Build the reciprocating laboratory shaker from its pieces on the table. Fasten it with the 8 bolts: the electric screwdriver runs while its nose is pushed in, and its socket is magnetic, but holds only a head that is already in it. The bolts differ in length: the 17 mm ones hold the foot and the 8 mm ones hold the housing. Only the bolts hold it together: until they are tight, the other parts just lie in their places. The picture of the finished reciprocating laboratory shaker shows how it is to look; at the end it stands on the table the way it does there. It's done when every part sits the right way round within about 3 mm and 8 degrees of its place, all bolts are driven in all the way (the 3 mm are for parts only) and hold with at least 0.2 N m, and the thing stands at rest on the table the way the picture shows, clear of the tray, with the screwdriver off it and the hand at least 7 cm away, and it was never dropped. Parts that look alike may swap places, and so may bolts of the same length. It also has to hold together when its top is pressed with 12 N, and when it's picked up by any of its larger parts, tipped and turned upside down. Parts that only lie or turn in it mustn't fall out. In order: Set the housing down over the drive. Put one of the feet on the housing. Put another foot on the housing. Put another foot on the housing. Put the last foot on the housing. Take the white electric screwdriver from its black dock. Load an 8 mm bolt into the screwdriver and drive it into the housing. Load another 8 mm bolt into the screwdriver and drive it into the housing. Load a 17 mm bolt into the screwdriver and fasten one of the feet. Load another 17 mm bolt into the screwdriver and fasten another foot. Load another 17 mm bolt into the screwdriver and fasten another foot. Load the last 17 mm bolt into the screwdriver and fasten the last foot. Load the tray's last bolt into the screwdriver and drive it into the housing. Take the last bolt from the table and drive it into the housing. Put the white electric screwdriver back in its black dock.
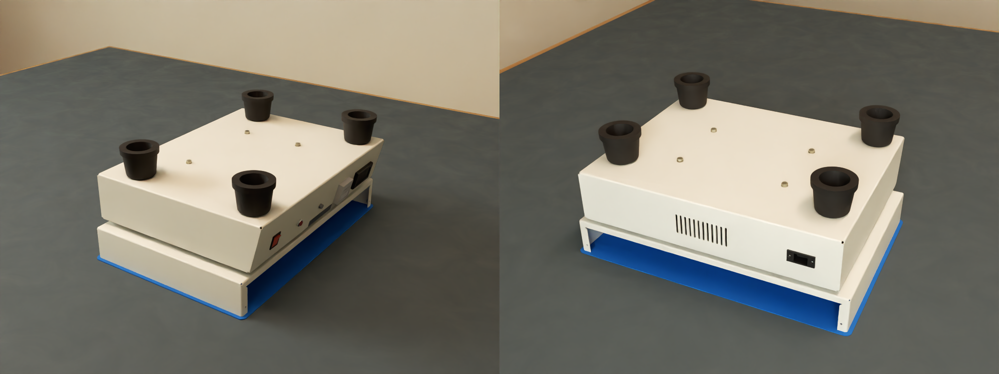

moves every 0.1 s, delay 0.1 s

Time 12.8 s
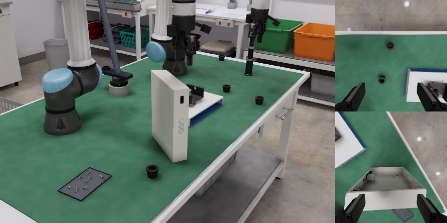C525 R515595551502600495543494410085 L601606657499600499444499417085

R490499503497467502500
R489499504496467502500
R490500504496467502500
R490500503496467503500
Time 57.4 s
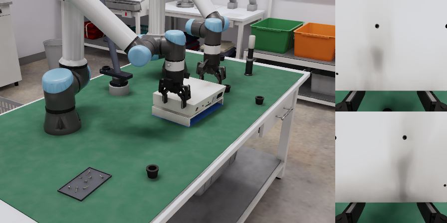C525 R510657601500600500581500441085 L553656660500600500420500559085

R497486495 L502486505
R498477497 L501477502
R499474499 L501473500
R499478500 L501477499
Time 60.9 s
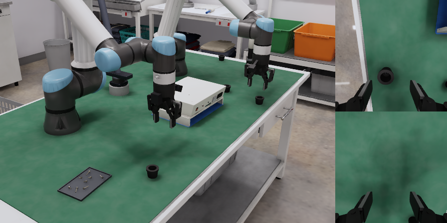C525 R500650544501600501580500440065 L608654650499600501420499559065

R492506453 L504501499
R492506452499501500500
R492505450
R493504454
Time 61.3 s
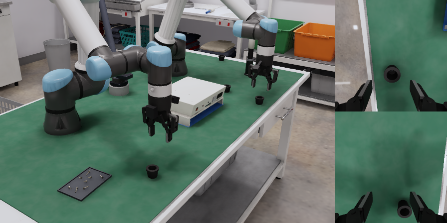C525 R496653523501600501580500440065 L611654649500600500420499559065

R494503461
R496502471
R497501481
R498500489
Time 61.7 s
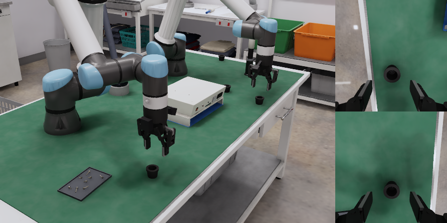C525 R494654505501600501580500440065 L610654649500600500420500559065

hold
hold
hold
hold
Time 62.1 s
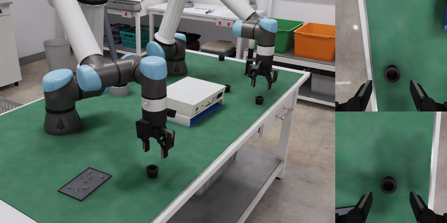C525 R493654502501600501580500440065 L610654649500600500420500559065

hold
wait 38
R499504500 L500503501
R498508499 L501508502
R496515499 L501515504
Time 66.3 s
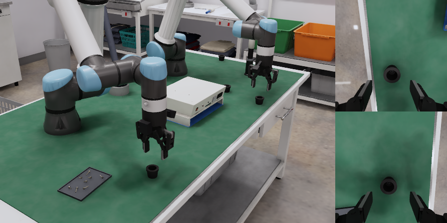C525 R493655503501600501580500440065 L611655649500600500420500559065

R494522498499500500500 L501522504
R495526499 L501525503
R497525500 L501525502
R499519500 L501519501
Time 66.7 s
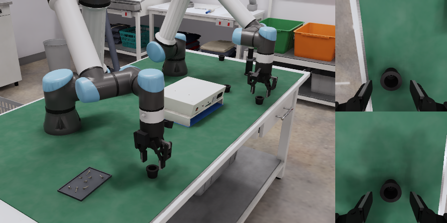C525 R491665502501600500580500440065 L611665651499600500419499559065

R500513500 L500512500
R500506500 L500505499
R500502500
hold
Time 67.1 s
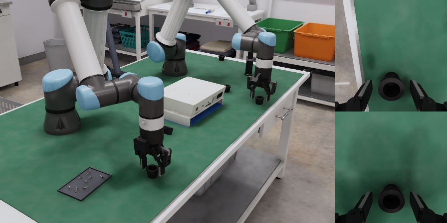C525 R491670502501600500580500440065 L611669651500600500419500559065

hold
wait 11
R500500500500500501460 L500501500500500500460
R500500500500500501460 L500500500500500500460
R500500500500500500460 L500500500500500500460
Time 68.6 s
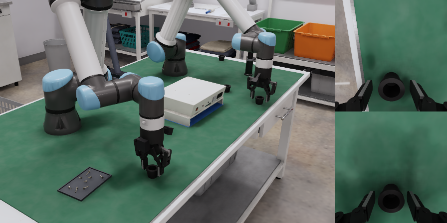C525 R491670502500600500580500440042 L611669651500600500419500559055

R500501500500500500490 L500500500500500500460
R500500500500500500490
R500500500500500500490
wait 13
L500498500
L500494501
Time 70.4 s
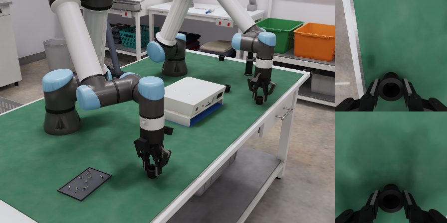C525 R491670502500600500580500440040 L611669651500600500419500559039

L499487501
L496479500
L491472498
L484468497
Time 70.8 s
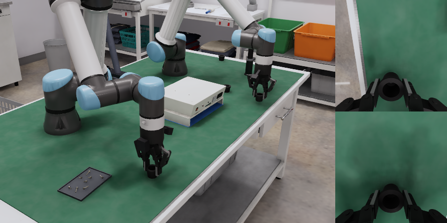C525 R491670502500600500580500440040 L610664651500600500419500559039

L476467496
L468468496
L463470497
L461472498
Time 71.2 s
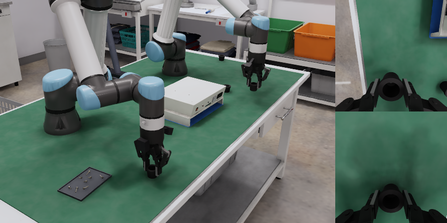C525 R491670502500600500580500440040 L600650649500600500419500559039

L459475499
L458478500
L457481502
L456483503
